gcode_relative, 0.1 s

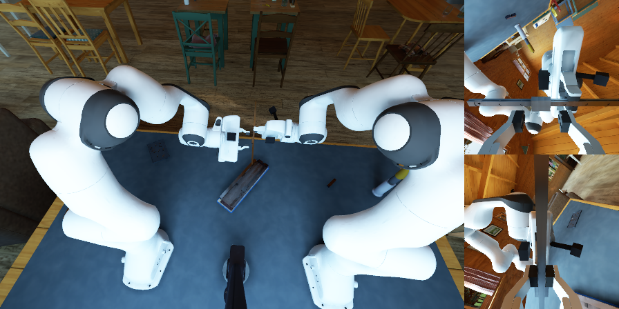R 510 -42 272, 0 100 0, 50 0 -87, 9. L 470 -4 250, 1 -100 0, 86 1 50, 42. Camera -87 7 904, 58 5 -81, 9 -100 0

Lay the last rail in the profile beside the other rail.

T1 G91 G1 X0.0 Y-0.1 Z0.0 A0.0 B0.0 C0.0 S0.0
T2 G91 G1 X-0.1 Y-4.0 Z0.0
